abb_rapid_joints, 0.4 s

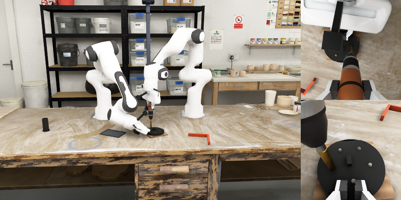R joints 1 37 23 129 79 50 21, 450 -37 36, -25 85 -47, 96 28 0, 10. L joints 17 8 30 134 -6 39 -15, 409 -12 185, 0 0 -100, -91 -41 0, 32. Camera 2013 -113 618, -97 6 -24, 6 100 0
T_ROB_R: MoveAbsJ [0.8,37.1,23.1,128.7,79.1,49.7,20.8], vmax, fine, tool0;
T_ROB_R: g_MoveTo 9.7;
T_ROB_L: MoveAbsJ [16.8,7.5,29.8,134.4,-5.7,39.4,-14.9], vmax, fine, tool0;
T_ROB_L: g_MoveTo 31.8;

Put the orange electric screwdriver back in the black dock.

T_ROB_R: MoveAbsJ [0.8,37.3,23.0,128.6,79.1,49.5,20.7], vmax, fine, tool0;
T_ROB_R: g_MoveTo 9.9;
T_ROB_L: MoveAbsJ [16.5,4.7,30.3,134.2,-3.5,41.7,-16.5], vmax, fine, tool0;
T_ROB_L: g_MoveTo 0.0;
